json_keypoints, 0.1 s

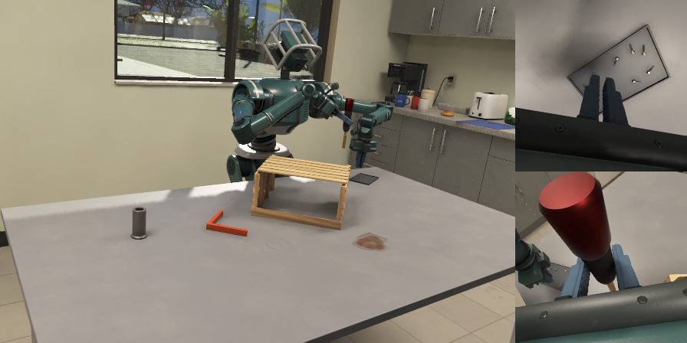R 476 8 300, 54 68 -49, 79 -62 0, 29. L 365 222 69, -8 2 -100, 36 93 -1, 7. Base. Camera 1801 -1319 589, -79 54 -28, 54 84 8
{"right": {"points": [411.6, -73.6, 358.8, 457.0, 23.5, 299.6, 495.6, -6.9, 299.7]}, "left": {"points": [375.1, 219.5, 188.3, 370.3, 234.6, 68.6, 360.6, 209.7, 68.8]}, "base": [0.0, 0.0, 0.000]}

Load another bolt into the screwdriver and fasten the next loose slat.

{"right": {"points": [411.5, -73.8, 359.5, 468.3, 14.3, 300.4, 484.1, 1.9, 300.4]}, "left": {"points": [365.3, 237.7, 176.2, 368.9, 251.3, 56.2, 355.9, 226.1, 56.3]}, "base": [0.0, -0.1, 0.000]}
